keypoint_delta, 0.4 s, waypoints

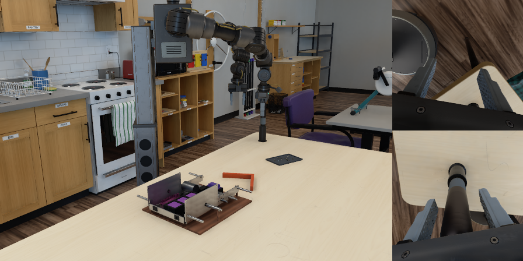R 362 438 2012, -1 100 0, -29 0 -96, 62. L 246 430 2253, 0 100 0, 100 0 -1, 62. Base. Camera 602, 0 26 97, 100 2 0

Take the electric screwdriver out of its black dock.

R499505499501499502501500502 L500500500500500499500500499 B500500500
